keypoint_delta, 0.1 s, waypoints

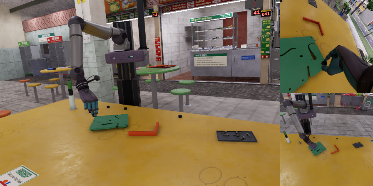R -271 339 1102, 0 100 1, 61 0 -79, 7, tips 16 31 124, 16 62 126, 7 44 67, -10 41 59, -21 41 54. Base. Camera 421, -2 22 98, 100 8 0

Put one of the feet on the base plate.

R503525496504501493497501504t499506499i501494498m500500500r500500500l500500500
